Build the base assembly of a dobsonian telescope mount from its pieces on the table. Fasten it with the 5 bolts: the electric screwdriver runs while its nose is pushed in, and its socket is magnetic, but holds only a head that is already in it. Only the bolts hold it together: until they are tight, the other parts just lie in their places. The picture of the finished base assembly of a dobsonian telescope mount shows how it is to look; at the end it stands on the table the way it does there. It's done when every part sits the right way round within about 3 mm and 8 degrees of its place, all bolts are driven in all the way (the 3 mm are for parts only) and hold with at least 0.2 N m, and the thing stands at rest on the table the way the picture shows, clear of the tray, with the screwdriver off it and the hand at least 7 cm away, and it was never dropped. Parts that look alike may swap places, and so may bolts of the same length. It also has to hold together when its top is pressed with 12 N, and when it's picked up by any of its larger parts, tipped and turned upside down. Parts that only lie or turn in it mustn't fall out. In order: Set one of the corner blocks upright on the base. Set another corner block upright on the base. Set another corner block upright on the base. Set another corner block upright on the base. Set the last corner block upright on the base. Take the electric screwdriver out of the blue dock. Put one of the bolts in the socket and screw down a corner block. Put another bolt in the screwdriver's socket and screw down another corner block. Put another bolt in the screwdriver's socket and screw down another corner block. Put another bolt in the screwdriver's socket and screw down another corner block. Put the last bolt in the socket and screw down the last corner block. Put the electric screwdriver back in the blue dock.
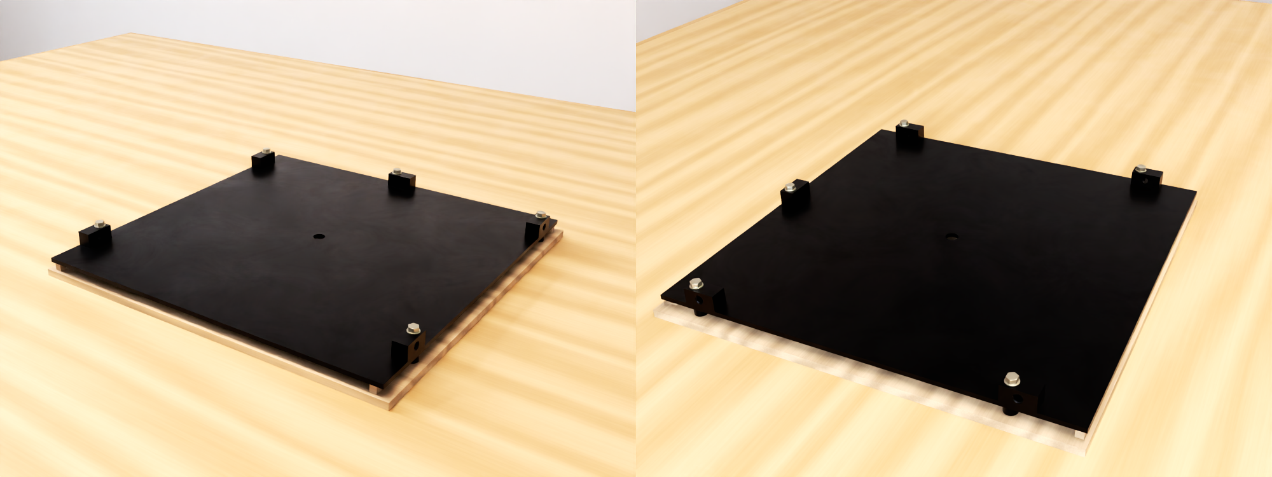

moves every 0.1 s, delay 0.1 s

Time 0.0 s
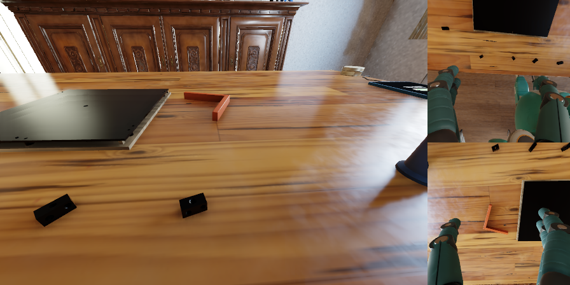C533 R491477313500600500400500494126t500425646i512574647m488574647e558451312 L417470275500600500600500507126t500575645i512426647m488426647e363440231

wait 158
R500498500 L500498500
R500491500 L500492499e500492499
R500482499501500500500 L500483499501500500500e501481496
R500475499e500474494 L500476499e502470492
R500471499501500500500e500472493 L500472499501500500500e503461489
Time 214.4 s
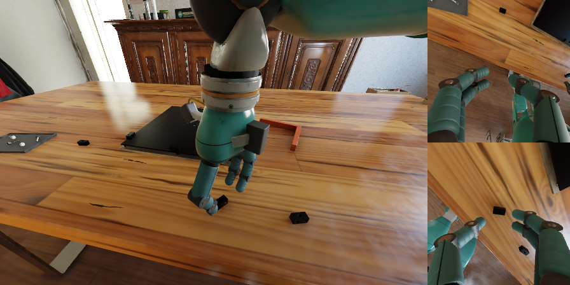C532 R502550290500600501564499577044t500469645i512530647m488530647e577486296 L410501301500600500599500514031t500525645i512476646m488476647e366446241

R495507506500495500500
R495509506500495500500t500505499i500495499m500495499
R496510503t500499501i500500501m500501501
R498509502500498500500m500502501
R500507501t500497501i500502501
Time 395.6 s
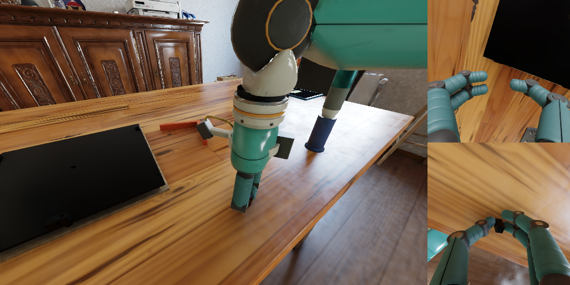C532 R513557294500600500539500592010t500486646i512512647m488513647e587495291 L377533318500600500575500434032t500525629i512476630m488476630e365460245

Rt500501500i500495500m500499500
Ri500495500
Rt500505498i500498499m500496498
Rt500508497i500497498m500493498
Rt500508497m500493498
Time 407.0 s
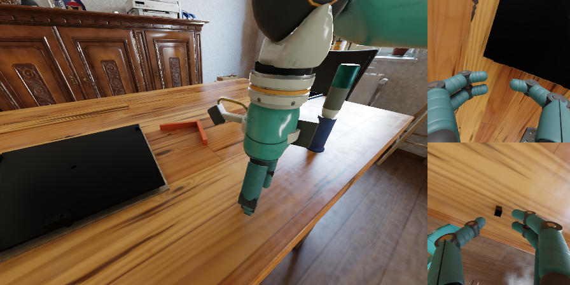C532 R516550292500600500548500588044t500469646i512530647m488530647e591492290 L377533318500600500575500434032t500525629i512476630m488476630e365460245

R496500503495498496500t500505500
R494500504493496493500i500499500m500498500
R493502504491495492500t500506499i500495499m500495499
R493505504490495492500t500513496i500490497m500490497
R493507504491495493500t500516494i500486496m500487496
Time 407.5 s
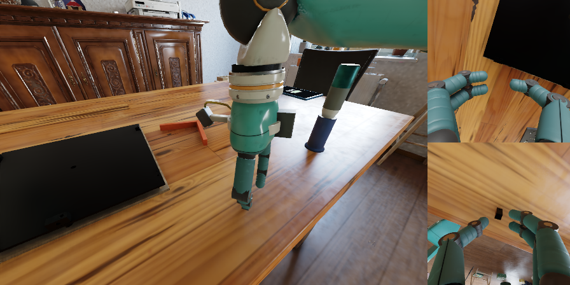C532 R514551294509599490543505590032t500475645i512524647m488524647e583492294 L377533318500600500575500434032t500525629i512476630m488476630e365460245

R495508502494497495500t500497501i500501501m500501501
R498508501497499497500i500506502
R500507500
R500505500
hold
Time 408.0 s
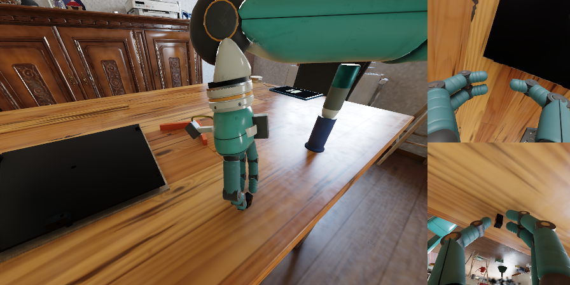C532 R513555294518596481540511591026t500478645i512521646m488521647e576493295 L377533318500600500575500434032t500525629i512476630m488476630e365460245

Rm500501500
hold
hold
R500500500
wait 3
Rt500504500i500496500m500495500
Rt500505500
Rt500505500i500495500m500495500
Rt500505500i500495500m500494500
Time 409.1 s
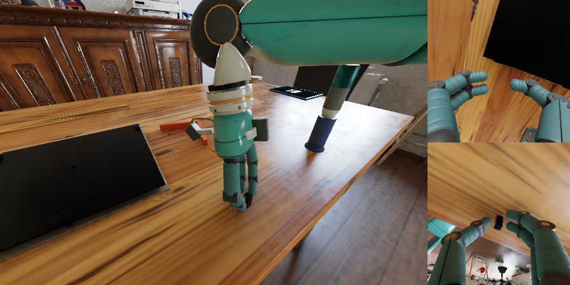C532 R512555294518597481540511591022t500480645i512519646m488519647e576494295 L377533318500600500575500434032t500525629i512476630m488476630e365460245

Rt500505500i500495500m500494500
Rt500505500i500495500m500494500
Rt500505500i500495500m500494500
Rt500505500i500495500m500494500
Rt500499500i500495500m500499499
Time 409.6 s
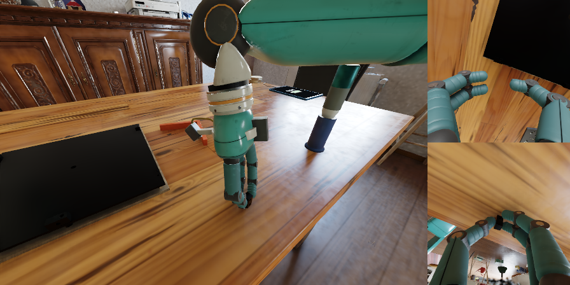C532 R512555294518597481540511591009t500486645i512513646m488512647e576494295 L377533318500600500575500434032t500525629i512476630m488476630e365460245

Rt500499500i500495500
Ri500495500
Rt500504499i500499499m500497499
Rt500507498i500498499m500495499
Rt500508497i500498498m500493498
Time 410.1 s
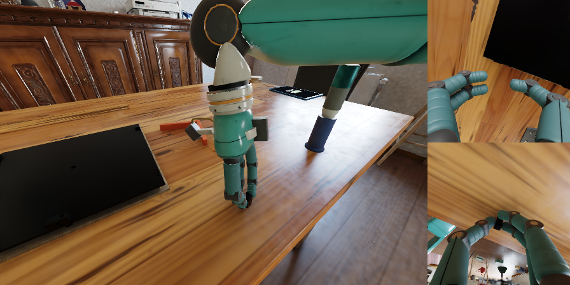C532 R512555295518597481540511591005t500486646i512506647m488511647e576494295 L377533318500600500575500434032t500525629i512476630m488476630e365460245

hold
Ri500498499m500491497
hold
hold
R500499500
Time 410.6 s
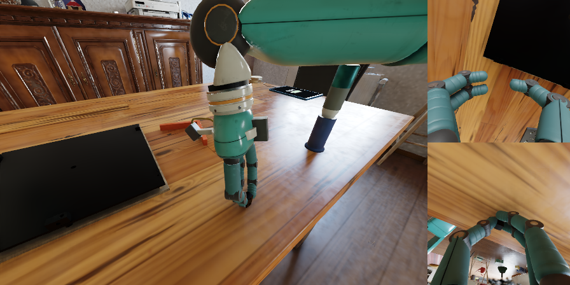C532 R512555294518597481540511591001t500489645i512503645m488511647e576494295 L377533318500600500575500434032t500525629i512476630m488476630e365460245

R500497500501500501500
R500493502503499504500
R499490503505498508500
R499488504509497514500e525492496
R498488506513496519500
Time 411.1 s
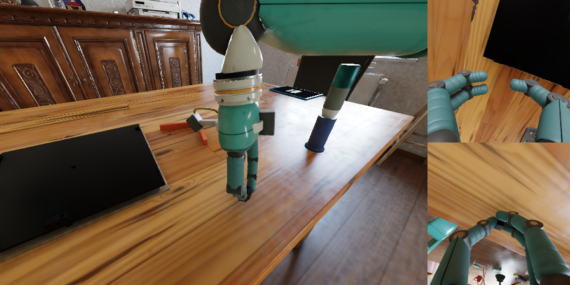C532 R512552296509599487537508593001t500489645i512503645m488511647e579492295 L377533318500600500575500434032t500525629i512476630m488476630e365460245

R498490507516495522500
R497494507518494524500
R497498508519494525500
R497503508520494525500
R497508508520495523500
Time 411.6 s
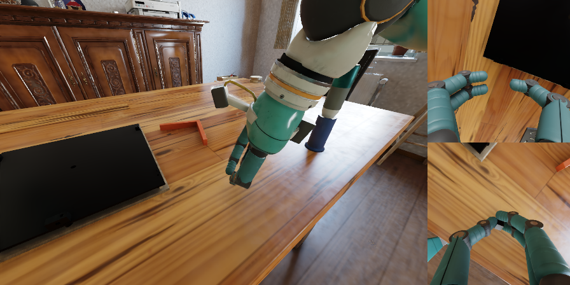C532 R509548301467592519527490596001t500489645i512503645m488511647e601493285 L377533318500600500575500434032t500525629i512476630m488476630e365460245

R497511508520496522500
R497513507517497519500
R498513505513498514500
R499512503509498509500t500504498
R500509501505499504500
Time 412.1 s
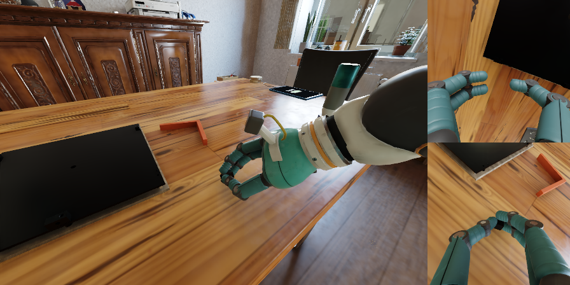C532 R507553304439569540527471592001t500489645i512503645m488511647e615504265 L377533318500600500575500434032t500525629i512476630m488476630e365460245

R500506500
hold
hold
R500501500
hold
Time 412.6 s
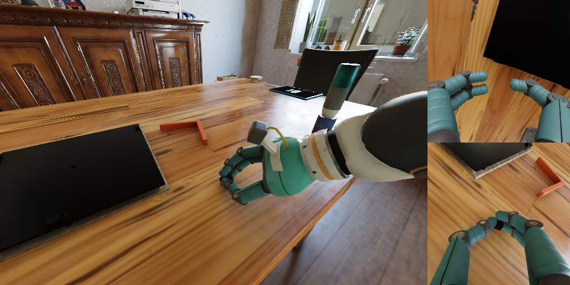C532 R507555305436564543528467590001t500489645i512503645m488510647e616507262 L377533318500600500575500434032t500525629i512476630m488476630e365460245

hold
hold
hold
hold
Rt500505499
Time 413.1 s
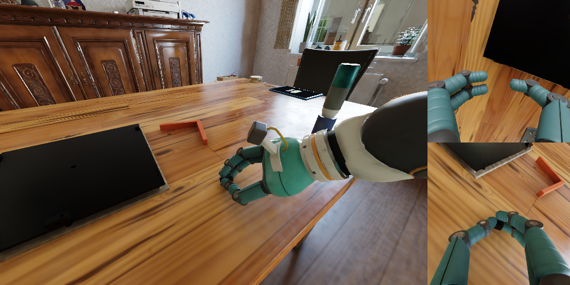C532 R507555305437565542528468590001t500489645i512503645m488510647e616507262 L377533318500600500575500434032t500525629i512476630m488476630e365460245

Rm500491496
hold
hold
hold
hold
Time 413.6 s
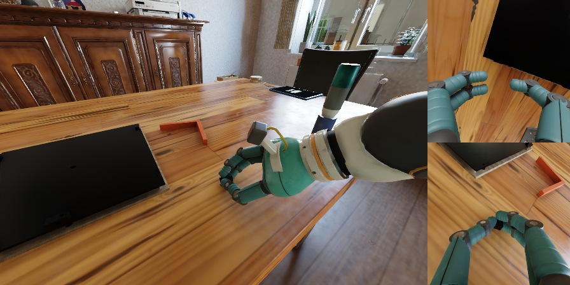C532 R507555305437565542528468590001t500489646i512503645m488510647e616507262 L377533318500600500575500434032t500525629i512476630m488476630e365460245

Rm500492497
hold
Rt500503499m500495498
Rt500501500m500499500
Rt500499500i500502500m500501500
Rt500497500i500503500m500502500
Rt500496499i500505500m500503499
Rt500493500i500510501m500507500
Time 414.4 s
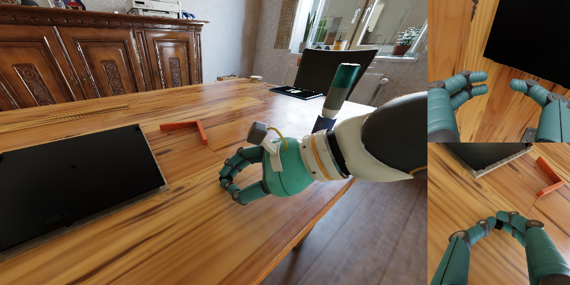C532 R507555305437565542528468590004t500487646i512505644m488512647e616507262 L377533318500600500575500434032t500525629i512476630m488476630e365460245

Rt500491500i500514502m500510500
Ri500513502m500508500
Rt500494500
Rt500495500
Ri500502500
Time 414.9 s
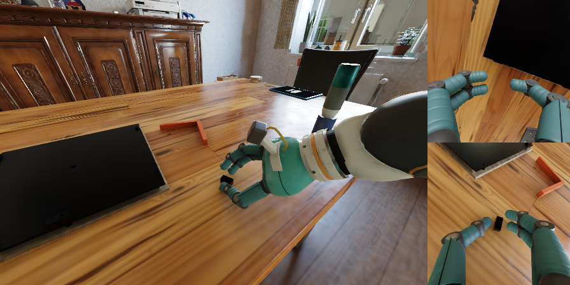C532 R507555305436564543528468590024t500479645i512520646m488522647e616507262 L377533318500600500575500434032t500525629i512476630m488476630e365460245

Rt500496501
R500500500t500496501
R500498500
R500495500500499499500t500495501i500501500
R500493501500498496500t500497501e498488512
R499492501500495491500t500501500i500501500m500501500
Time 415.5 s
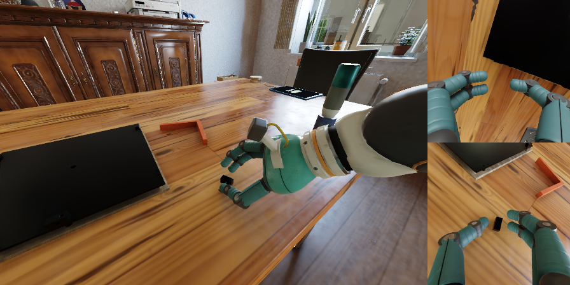C532 R507554305437565542526467591031t500474646i512522646m488522647e616506262 L377533318500600500575500434032t500525629i512476630m488476630e365460245

R499491501500492485500i500501500
R500493502500489481500i500501500
R499495503499485477500
R499497503497482474500t500499500i500501500m500501500
R499497503496480474500i500501500
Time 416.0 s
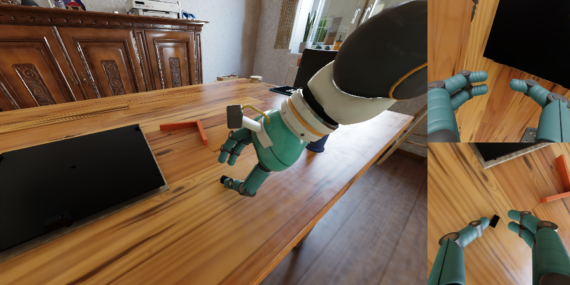C532 R507551305455584530496464593031t500475646i512523647m488523647e609494278 L377533318500600500575500434032t500525629i512476630m488476630e365460245

R499497503495480475500i500501500
R499498503493480476500
R499499502492480479500
R499499502492483482500
R499499502493487486500
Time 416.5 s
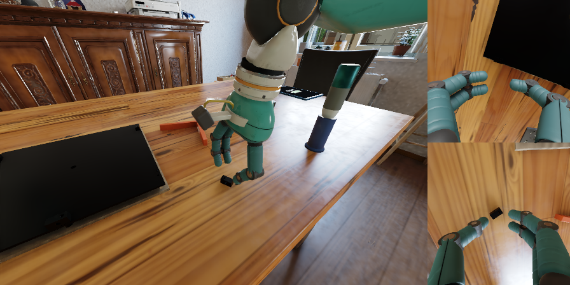C532 R508551306489599507450488586033t500474646i512524647m488524647e590481294 L377533318500600500575500434032t500525629i512476630m488476630e365460245

R499499501495491491500
R500500500497494495500
hold
hold
hold
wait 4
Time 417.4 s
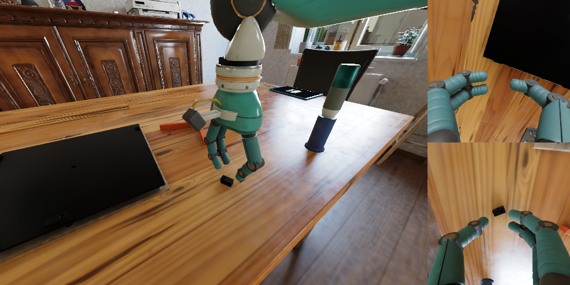C532 R508550306500600500439500579033t500474646i512524647m488524647e581478298 L377533318500600500575500434032t500525629i512476630m488476630e365460245

hold
Rt500499500i500501500m500501500
Rt500490503i500510503m500510502
Rt500477504i500526504m500524503
Rt500460501i500541501m500539501
Rt500463498i500539497m500538498
Rt500476497m500524497
Rt500488497m500514497
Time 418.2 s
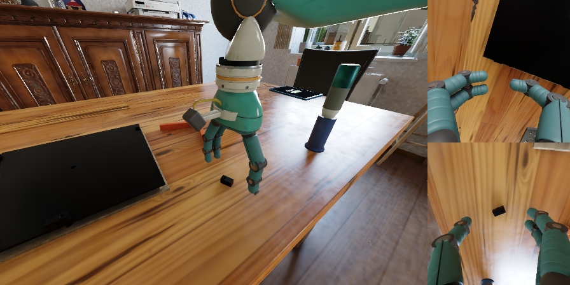C532 R508550306500600500439500579107t500437649i512562650m488560650e581478298 L377533318500600500575500434032t500525629i512476630m488476630e365460245

Rt500493497
Rt500496498
Rt500499499
hold
hold
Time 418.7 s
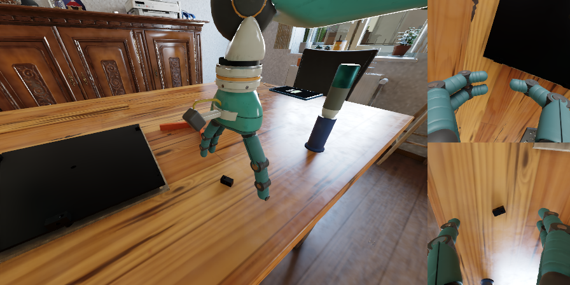C532 R508550307500600500439500579126t500425645i512573647m488574647e581478298 L377533318500600500575500434032t500525629i512476630m488476630e365460245

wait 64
Rt500505500i500496500m500496500
Rt500506500i500490500m500489500
R500501501t500509500i500489499m500489499
Rt500511500i500490499m500490499
Rt500510500i500489499m500490499
R499501500500499500500t500507500i500488500m500488500
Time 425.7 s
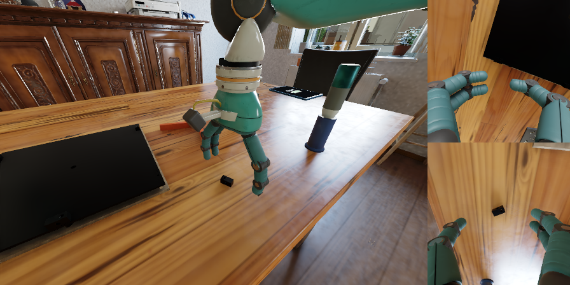C532 R508551307500600500439500579108t500436646i512561647m488561647e581478298 L377533318500600500575500434032t500525629i512476630m488476630e365460245

Rt500506500i500487500m500488500
R500502500t500506500i500487497m500487498
R500502501t500507500i500487492m500488493
R500502501t500508500i500486485m500487487
R500503500500499500500t500509499i500489488m500488487
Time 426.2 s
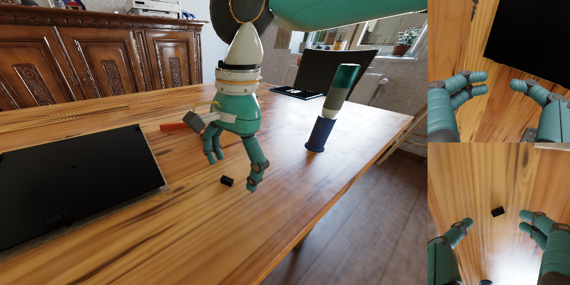C532 R508551307500600500438500579074t500448646i512538641m488540642e581479298 L377533318500600500575500434032t500525629i512476630m488476630e365460245

R500507500t500510495i500490492m500489491e498500501
R499510500t500510491i500492497m500490496
R499513500t500510487i500496499m500498498
R500514500t500511489i500497500m500496500
R500513499t500509493i500498500
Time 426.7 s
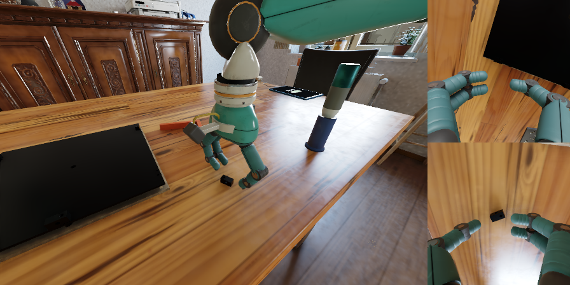C532 R508556307500600500438500578044t500464635i512525630m488526630e580480298 L377533318500600500575500434032t500525629i512476630m488476630e365459245

R500511499t500508497m500497500
R500508500t500506499
R500504501t500497502i500497499m500497499
Rt500502500i500499500m500499500
Rm500501500
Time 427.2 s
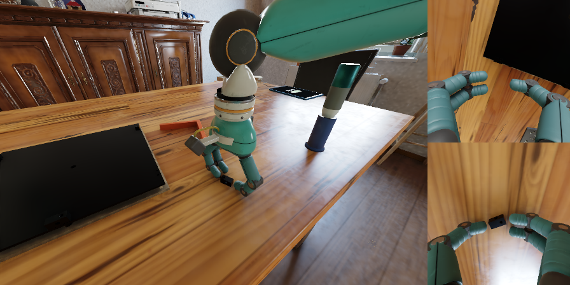C532 R507561307500600500438500578034t500472631i512523630m488523630e579483298 L377533318500600500575500434032t500525629i512476630m488476630e365459245

Ri500501501
Rm500501500
Ri500501500
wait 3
Rt500503500i500497500m500497500
Rt500512500i500488500m500488500
Rt500502499i500499499m500499499
